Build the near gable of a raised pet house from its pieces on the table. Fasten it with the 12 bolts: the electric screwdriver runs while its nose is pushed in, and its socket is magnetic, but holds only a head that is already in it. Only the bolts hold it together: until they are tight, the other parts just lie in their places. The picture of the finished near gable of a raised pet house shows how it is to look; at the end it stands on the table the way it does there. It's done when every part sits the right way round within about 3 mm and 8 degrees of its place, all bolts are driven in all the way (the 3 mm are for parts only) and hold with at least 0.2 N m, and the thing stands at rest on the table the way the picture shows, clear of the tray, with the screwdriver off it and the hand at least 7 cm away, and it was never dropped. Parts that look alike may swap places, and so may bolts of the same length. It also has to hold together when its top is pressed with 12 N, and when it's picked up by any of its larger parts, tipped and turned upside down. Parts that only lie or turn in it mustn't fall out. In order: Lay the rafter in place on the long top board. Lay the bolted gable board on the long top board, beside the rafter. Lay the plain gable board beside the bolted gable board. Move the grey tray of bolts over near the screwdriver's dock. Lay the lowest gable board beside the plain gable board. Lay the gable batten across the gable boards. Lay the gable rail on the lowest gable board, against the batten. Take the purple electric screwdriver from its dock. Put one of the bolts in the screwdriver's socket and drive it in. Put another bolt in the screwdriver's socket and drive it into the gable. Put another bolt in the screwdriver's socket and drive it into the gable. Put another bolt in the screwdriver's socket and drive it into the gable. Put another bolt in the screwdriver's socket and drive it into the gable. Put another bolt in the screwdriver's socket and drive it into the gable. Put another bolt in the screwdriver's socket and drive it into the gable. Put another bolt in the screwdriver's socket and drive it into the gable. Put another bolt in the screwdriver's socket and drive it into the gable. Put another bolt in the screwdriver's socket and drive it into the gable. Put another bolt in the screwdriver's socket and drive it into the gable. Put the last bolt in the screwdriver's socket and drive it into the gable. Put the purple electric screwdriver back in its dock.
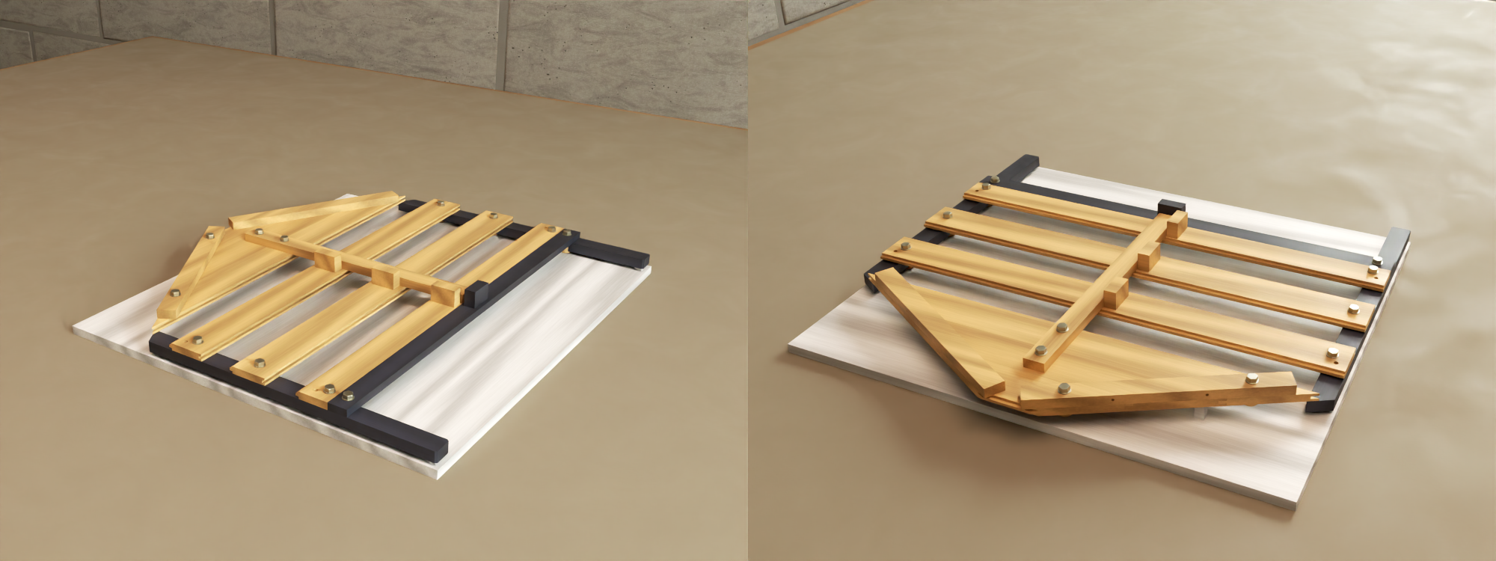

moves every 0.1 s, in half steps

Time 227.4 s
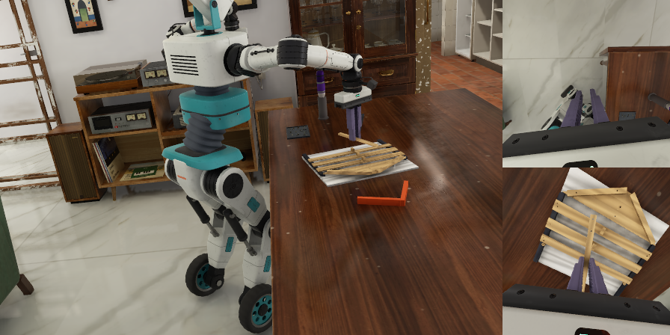C522 R571647651500600501411500455013e519556602 L469600816500600500599500511020e401558838

R495508421500552500500
R498520449497532500500
R498528477497514500500
R499522494
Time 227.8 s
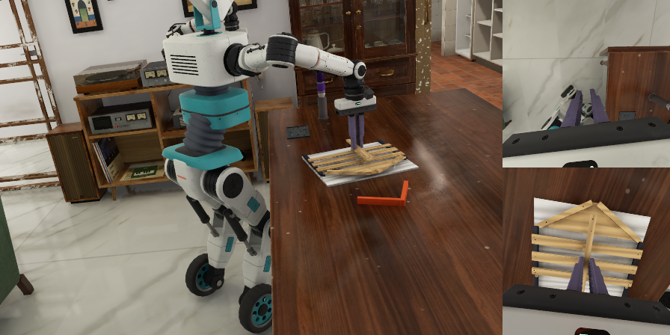C522 R570651639500600500402500480013e513554600 L469600816500600500599500511020e401558838

R501508498
hold
hold
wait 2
R499500502503500500500
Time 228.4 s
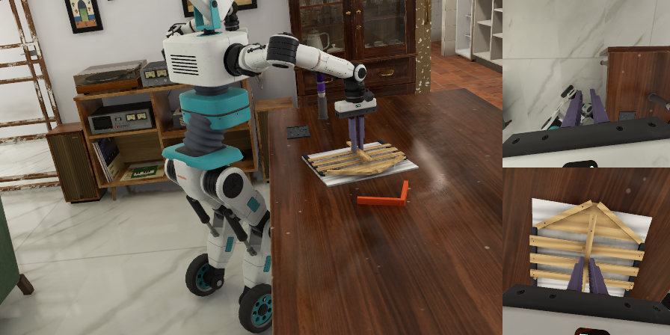C522 R571652639500600500402500480013e514554600 L469600816500600500599500511020e401558838

hold
hold
hold
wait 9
R500502500
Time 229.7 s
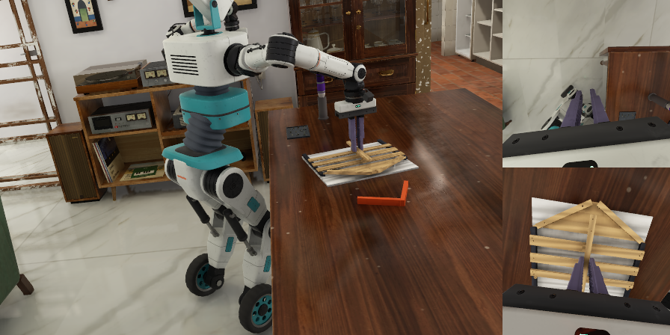C522 R570652639500600501402500480013e513554600 L469600816500600500599500511020e401558838

R500504497
R500508497
R500510497
R498510499
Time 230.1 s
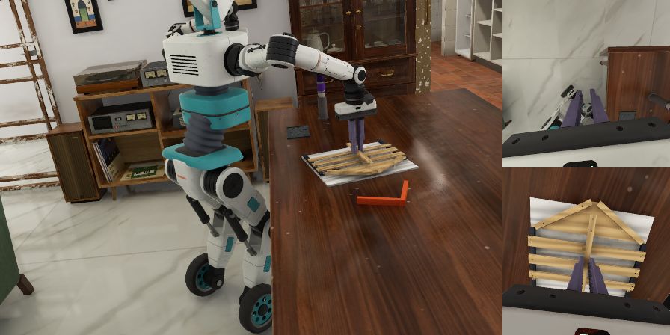C522 R570654638500600501402500480013e513554600 L469600816500600500599500511020e401558838

R497508497
R497508497
R498508499
R500510500
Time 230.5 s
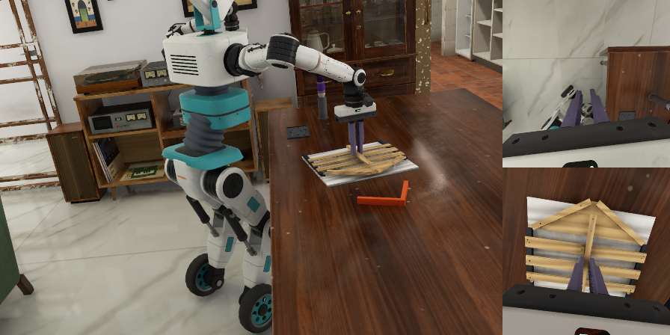C522 R570655638500600501402500480013e514554600 L469600816500600500599500511020e401558838

R503510500
R503508500
R503508500
R502508501
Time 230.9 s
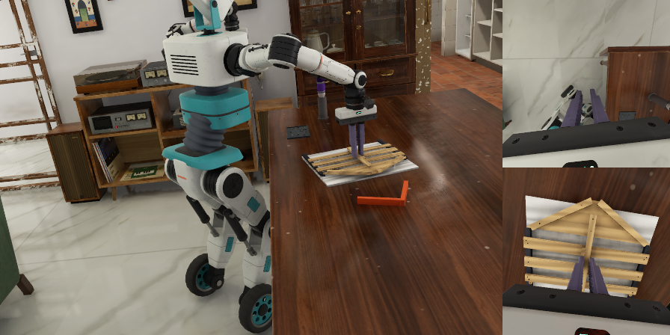C522 R570657638500600501402500480013e515554601 L469600816500600500599500511020e401558838

R502508501
R502506501
R500504500
R500504500
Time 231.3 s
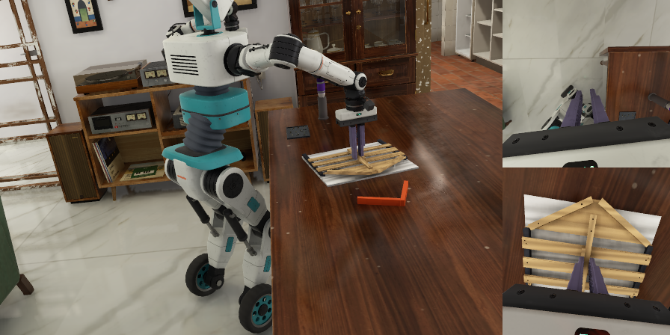C522 R571659638500600501402500480013e516555601 L469600816500600500599500511020e401558838

R500504500
R500504500
R500506500500500500500
R500508500
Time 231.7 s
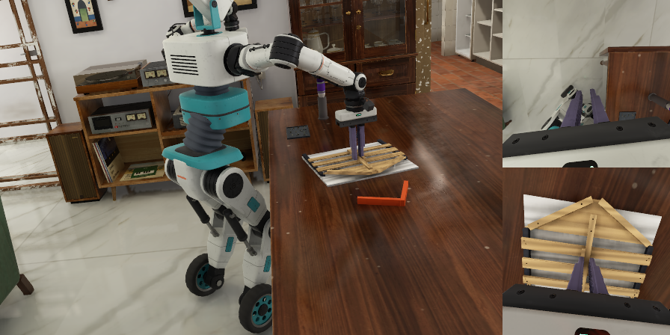C522 R571659638500600501402500480013e516555601 L469600816500600500599500511020e401558838

R500500500
hold
hold
hold
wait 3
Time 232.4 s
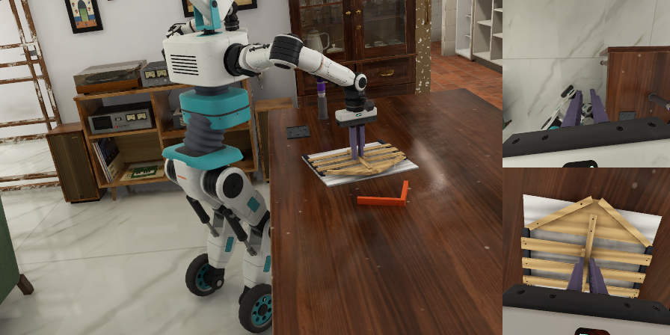C522 R571659638500600501402500480013e516555601 L469600816500600500599500511020e401558838

R499504502
hold
R499504502
R497504500
R498504499
hold
R500504497
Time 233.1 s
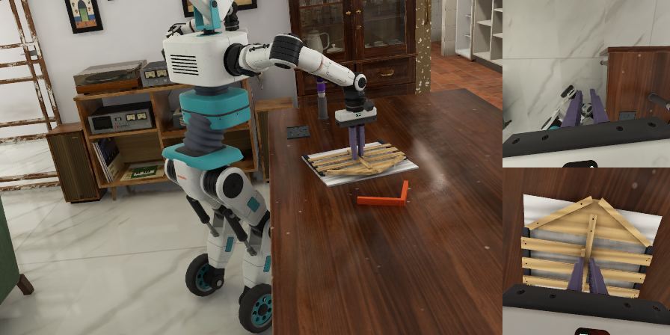C522 R570659638500600501402500480013e516554601 L469600816500600500599500511020e401558838

R503506497
hold
R503506500
hold
R502504501
hold
R499504502
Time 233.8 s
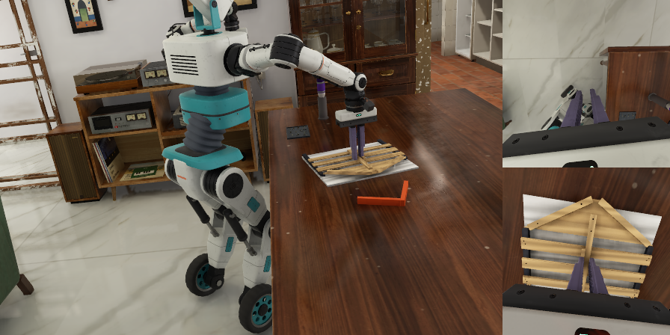C522 R571659638500600501402500480013e516555601 L469600816500600500599500511020e401558838

R500504500
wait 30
R500504500500500500515
R500504500500500500512
hold
hold
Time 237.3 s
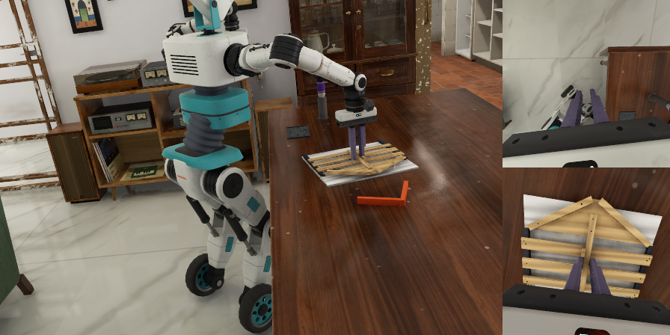C522 R571659638500600501402501480024e516554601 L469600816500600500599500511020e401558838

hold
hold
R498496499
R498478499
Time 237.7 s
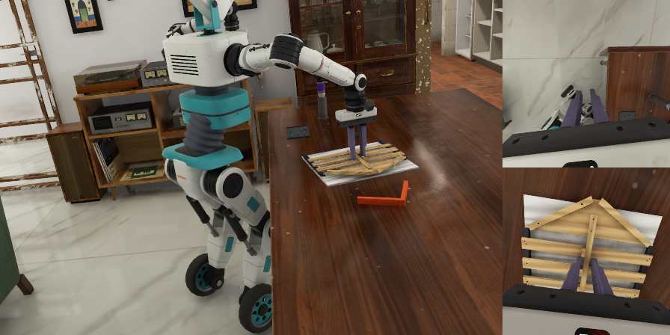C522 R571659638500600501402500480025e516554601 L469600816500600500599500511020e401558838

R500454500
R502436501500498500500
R504440514500482500512
R508460535500460500500
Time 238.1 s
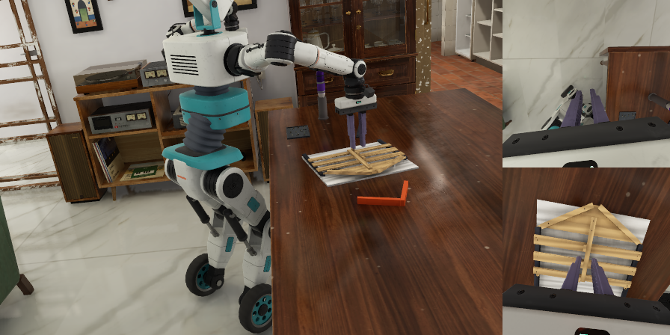C522 R571647639501600501403501475025e512552600 L469600816500600500599500511020e401558838

R512482551502440501500e531520507
R515494558499430502500
R516500562500426500500
R514502565500424500500
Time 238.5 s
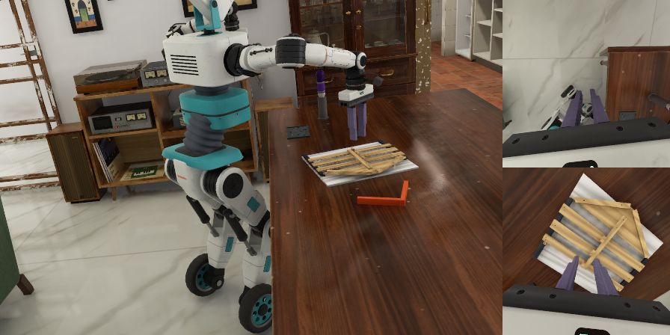C522 R574645652499600501428500431037e521556603 L469600816500600500599500511020e401558838

R514500565500424500500
R514498565500426500500
R515498564500426500500
R514500565500424500500
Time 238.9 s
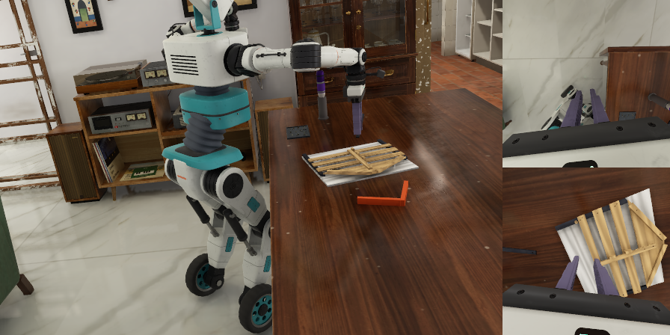C522 R577644666499600500477500403037e532562608 L469600816500600501599500511020e401558838

R512500564500424500500
R512498564501426498500
R515498564503426500500
R515500564502424501500
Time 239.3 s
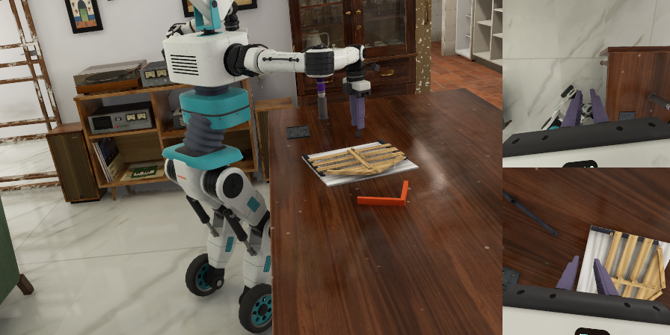C522 R580644680499600500534500406037e542569616 L469600816500600501599500511020e401558838

R515500567500424500500
R514498568501424498500
R515496567501424498500e540520553
R515498564500426500500
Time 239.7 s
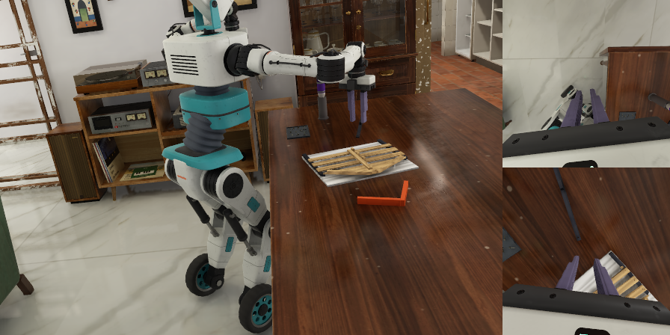C522 R583644695499600499580501440037e551576627 L469600816500600501599500511020e401558838

R515498564500426500500
R515500564501424498500
R515498567501424498500
R514498565500424500500
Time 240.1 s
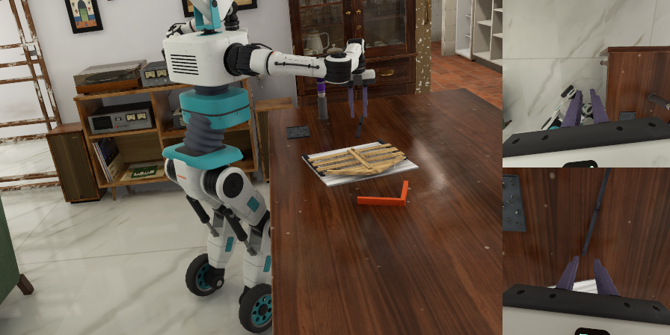C522 R587643710499600499600500494037e558580640 L469600816499600500599500511020e401558838

R514498565500424500500
R514498563501424498500
R514498563501424498500
R515498564500424500500
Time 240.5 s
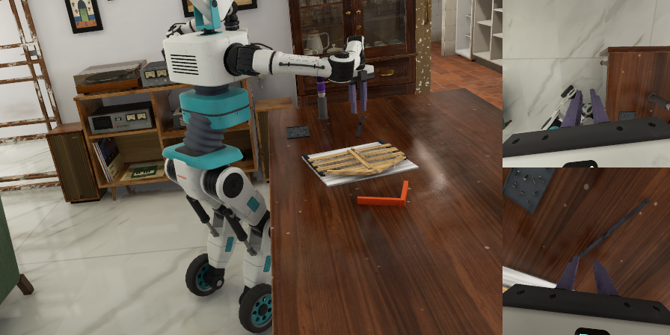C522 R589643724500600499587501549037e563582654 L469600816500600501599500511020e401558838

R517500565500426500500e514494563
R514500565501426498500
R513502560501430498500
R511508550501438498500
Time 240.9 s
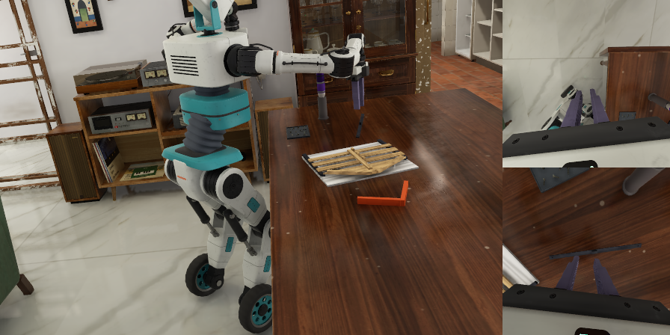C522 R592643738500600499548501588037e565581668 L469600816500600501599500511020e401558838

R508518535501456498500
R505528517501478498500
R502528504
hold
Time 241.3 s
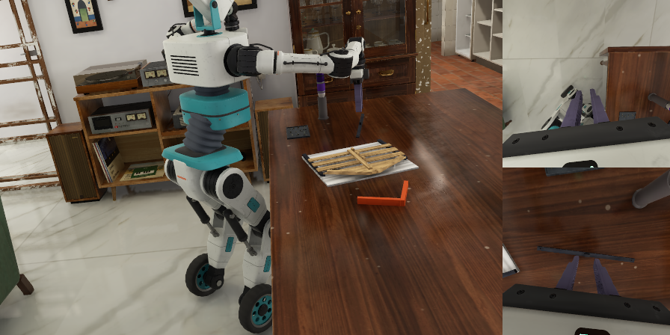C522 R593648743501600499528501596037e565583673 L469600816500600500599500511020e401558838

R500502500500500500500
R500500500
hold
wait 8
R500506500
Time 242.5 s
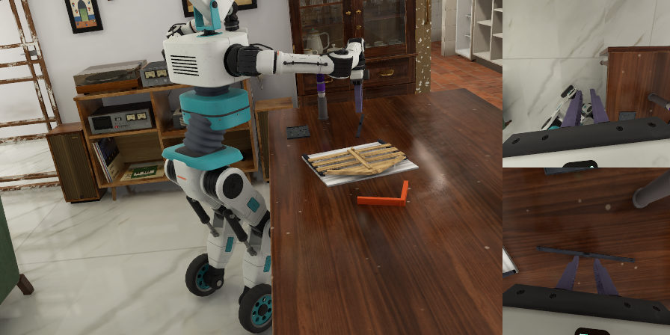C522 R593648743501600499528500596037e565583673 L469600816500600500599500511020e401558838

R496522502
R493536502500498500500
R495542503
R495540503
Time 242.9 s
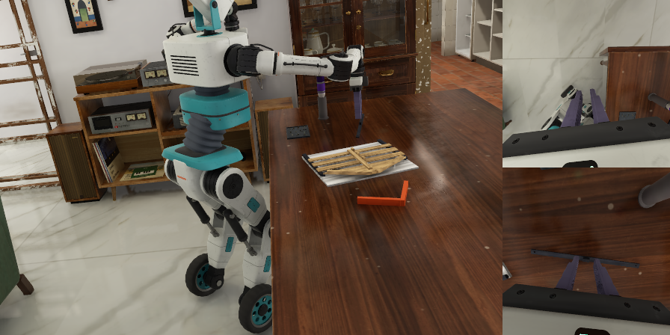C522 R592656743501600499527501596037e564586673 L469600816500600500599500511020e401558838

R496532502
R499524502
R499522502
R499518502
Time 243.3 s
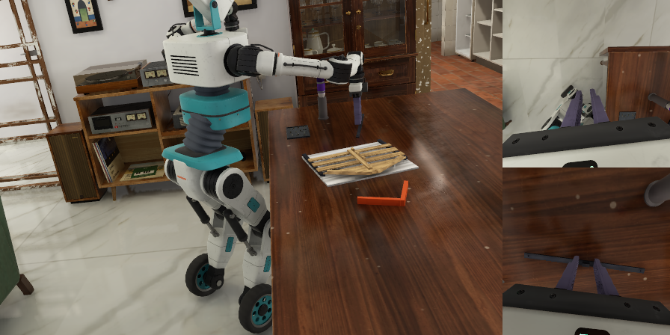C522 R592662743501600499527501596037e564588674 L469600816500600500599500511020e401558838

R500508500
hold
hold
R500500500500500500464
hold
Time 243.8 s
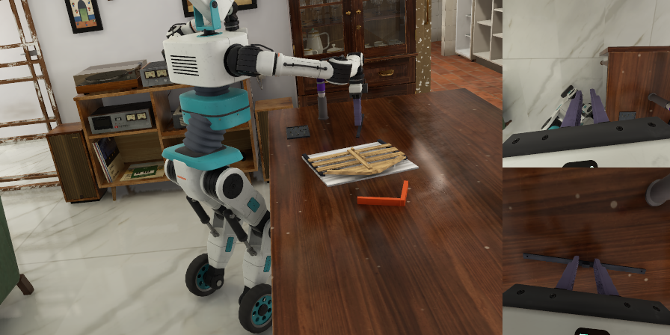C522 R592662743501600499527501596037e564589674 L469600816500600500599500511020e401558838

hold
hold
hold
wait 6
R500490500
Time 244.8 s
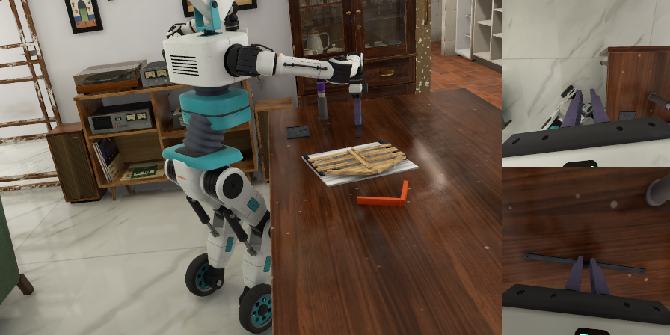C522 R592662743501600499527501596017e564589674 L469600816500600500599500511020e401558838

R500470500
R500454497
R498448490500502500500
R493456474500510503500
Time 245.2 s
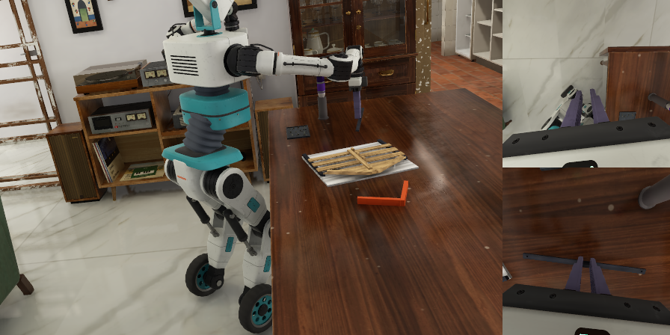C522 R592654742501600499528500596017e564585672 L469600816500600500599500511020e401558838

R485468449500520503500
R478482425500528500500
R473492413500534500500
R471494409500536503500
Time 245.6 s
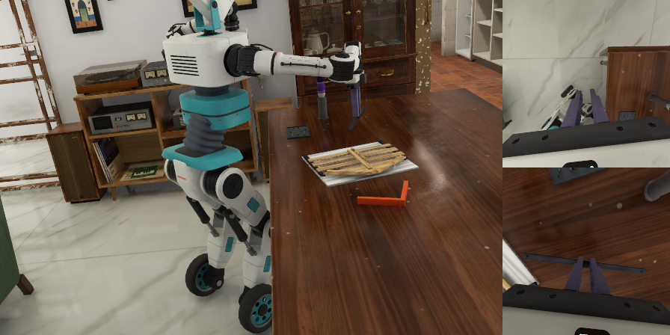C522 R588649728501600500546499589017e563583656 L469600816500600500599500511020e401558838

R468496407500538503500
R466494405499538502500
R467494404499538502500
R469496405500538503500
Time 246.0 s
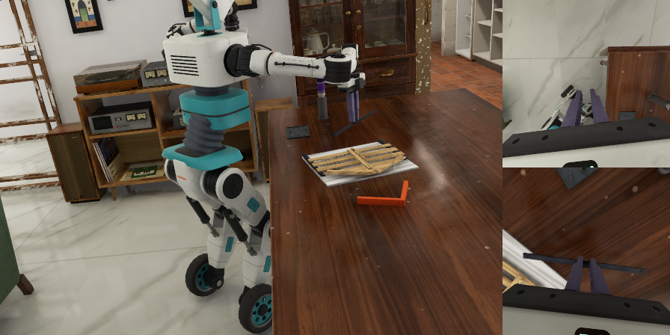C522 R581647707501600500570499572017e556579635 L469600816500600500599500511020e401558838

R467498404500538503500
R466496403499538502500
R466494403499536502500
R467494404499536502500
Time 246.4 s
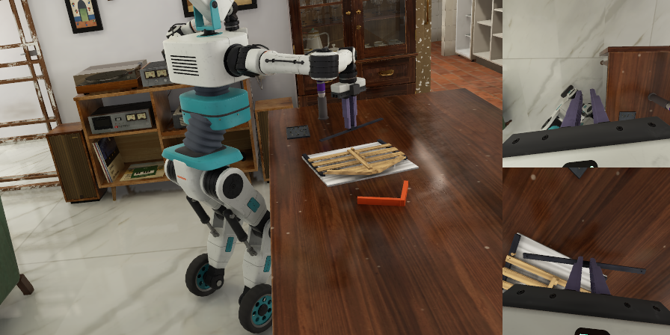C522 R574647686500600500587499549017e543570616 L469600816500600500599500511020e401558838

R467498404502538501500
R468502409502536501500
R475506423499528502500
R483512448499520502500
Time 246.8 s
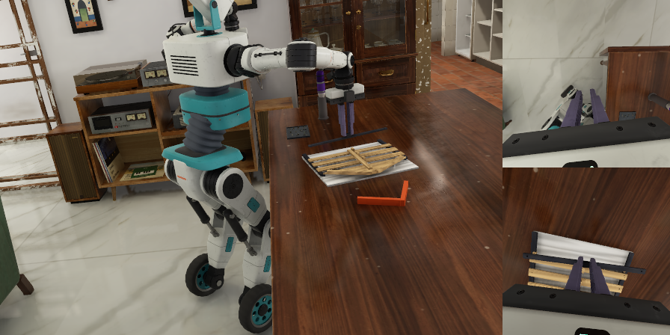C522 R567647666500600501597500525017e526559605 L469600816500600500599500511020e401558838

R493522474500510500500
R498524490
R500514497
hold
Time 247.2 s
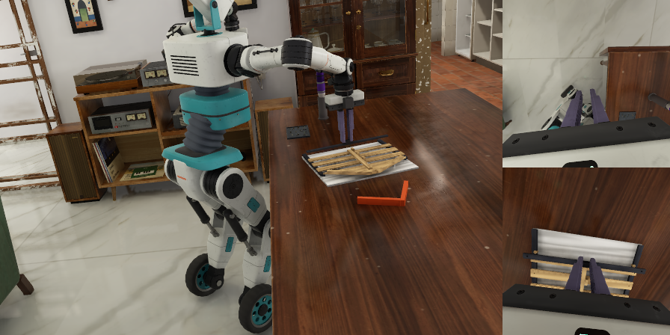C522 R566651662500600501598500521017e524557604 L469600816500600500599500511020e401558838

hold
hold
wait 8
R500500500500502500500
R500504500
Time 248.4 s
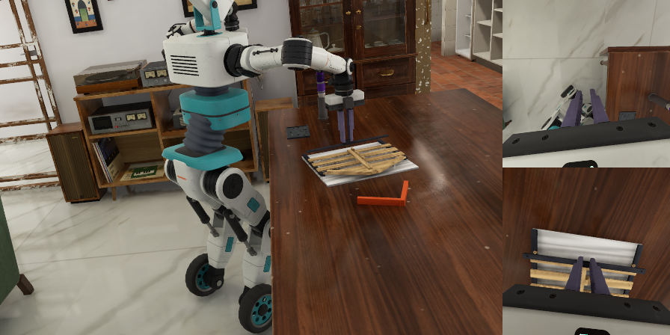C522 R566651663500600501598500520017e524557604 L469600816500600500599500511020e401558838

R500506500
R499508502497500500500
R499508504
R500508503
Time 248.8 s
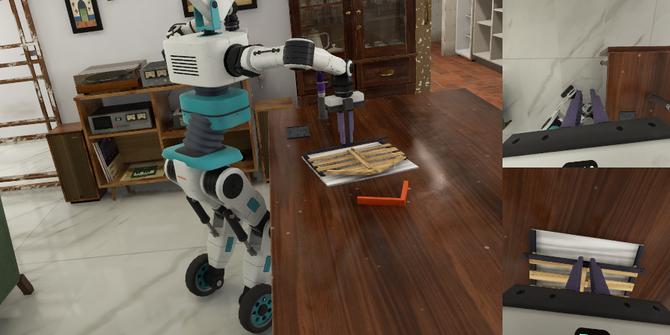C522 R566653663500600499598500520017e525558605 L469600816500600500599500511020e401558838

R500510500
R500512500
R499510502
R500508500
